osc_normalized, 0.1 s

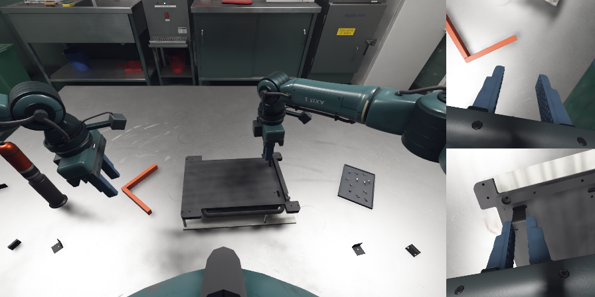R 558 -131 875, -5 -7 -100, -100 -5 6, 16. L 401 247 942, 4 -17 -98, -97 -26 0, 40. Base. Head 0 44. Camera 111 0 1326, 72 0 -69, 0 -100 0

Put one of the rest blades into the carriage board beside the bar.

[-0.002, 0.001, -0.007, 0.003, -0.012, 0.013, 1.00, 0.000, 0.000, 0.000, 0.000, 0.000, 0.000, 0.26, 0.000, 0.000, 0.000, 0.000, 0.000]
